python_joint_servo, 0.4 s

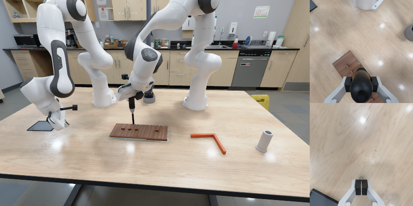R joints -12 14 1 150 23 32 25, 427 -419 53, -18 25 -95, 85 53 -2, 2. L joints 46 5 0 136 47 46 -119, 360 -46 202, -34 -41 -84, -77 64 0, 33. Camera 1050 144 532, -88 -8 -46, -9 100 -1
right.servo_j([-0.217, 0.237, 0.018, 2.623, 0.409, 0.556, 0.439])
right.gripper.move(0.002)
left.servo_j([0.801, 0.080, 0.002, 2.370, 0.825, 0.811, -2.080])
left.gripper.move(0.033)

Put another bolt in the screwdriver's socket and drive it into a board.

right.servo_j([-0.197, 0.244, 0.159, 2.597, 0.720, 0.692, 0.485])
right.gripper.move(0.000)
left.servo_j([0.802, 0.085, 0.005, 2.372, 0.831, 0.803, -2.087])
left.gripper.move(0.001)
